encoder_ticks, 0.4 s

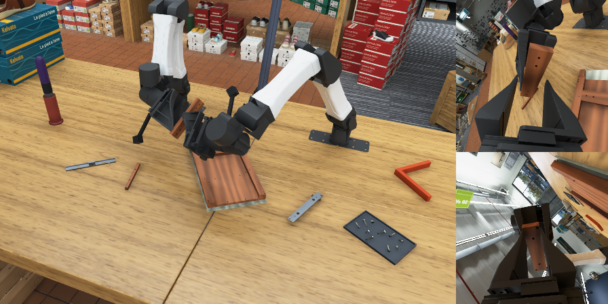R joints 7 -1 157 -68 37 -50, 416 -140 143, 50 87 1, -55 32 -77, 28. L joints 30 38 82 14 20 86, 394 -95 178, -26 -94 -23, -55 34 -77, 48. Camera 1211 289 725, -77 -26 -59, -34 94 3
2126,2042,3836,1278,2466,1483,28,2389,2478,2983,2207,2272,3025,48

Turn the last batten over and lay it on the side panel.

2126,2042,3836,1278,2466,1482,18,2389,2478,2983,2203,2276,3028,17
